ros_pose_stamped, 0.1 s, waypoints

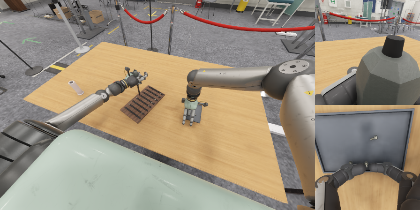R 560 -46 4, 1 -12 -99, -100 -6 0, 5, tips 0 -12 129, 23 102 129, 0 11 130, -23 102 129. L 651 315 170, 89 -45 -2, -45 -89 1, 0, tips 0 4 140, 23 33 49, 0 18 74, -23 33 49. Base. Head 20 55. Camera 122 27 640, 54 20 -82, 35 -94 0
right_pose: {position: {x: 0.5603, y: -0.0460, z: 0.0039}, orientation: {x: 0.727, y: -0.684, z: 0.047, w: 0.041}}
right_gripper: {position: 0.0052}
right_thumb: {thumb_x: 0.0000, thumb_y: -0.0124, thumb_z: 0.1288}
right_index: {index_x: 0.0230, index_y: 0.1022, index_z: 0.1293}
right_middle: {middle_x: 0.0000, middle_y: 0.0105, middle_z: 0.1302}
right_ring: {ring_x: -0.0230, ring_y: 0.1025, ring_z: 0.1294}
left_pose: {position: {x: 0.6507, y: 0.3150, z: 0.1699}, orientation: {x: 0.694, y: -0.164, z: 0.682, w: 0.165}}
left_gripper: {position: 0.0000}
left_thumb: {thumb_x: 0.0000, thumb_y: 0.0040, thumb_z: 0.1396}
left_index: {index_x: 0.0230, index_y: 0.0330, index_z: 0.0492}
left_middle: {middle_x: 0.0000, middle_y: 0.0176, middle_z: 0.0742}
left_ring: {ring_x: -0.0230, ring_y: 0.0334, ring_z: 0.0488}
base: {forward: 0.0000, left: 0.0000, turn_left: 0.000}
head: {pan: 0.354, tilt: 0.959}

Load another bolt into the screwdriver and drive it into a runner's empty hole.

right_pose: {position: {x: 0.5604, y: -0.0459, z: 0.0038}, orientation: {x: 0.730, y: -0.680, z: 0.045, w: 0.044}}
right_gripper: {position: 0.0048}
right_thumb: {thumb_x: 0.0000, thumb_y: -0.0121, thumb_z: 0.1291}
right_index: {index_x: 0.0230, index_y: 0.1018, index_z: 0.1297}
right_middle: {middle_x: 0.0000, middle_y: 0.0107, middle_z: 0.1303}
right_ring: {ring_x: -0.0230, ring_y: 0.1020, ring_z: 0.1300}
left_pose: {position: {x: 0.6508, y: 0.3140, z: 0.1674}, orientation: {x: 0.695, y: -0.163, z: 0.681, w: 0.166}}
left_thumb: {thumb_x: 0.0000, thumb_y: -0.0033, thumb_z: 0.1371}
left_index: {index_x: 0.0190, index_y: -0.0122, index_z: 0.0207}
left_middle: {middle_x: 0.0040, middle_y: -0.0114, middle_z: 0.0213}
left_ring: {ring_x: -0.0190, ring_y: -0.0137, ring_z: 0.0192}
base: {forward: 0.0002, left: -0.0008, turn_left: 0.000}
head: {pan: 0.350, tilt: 0.959}
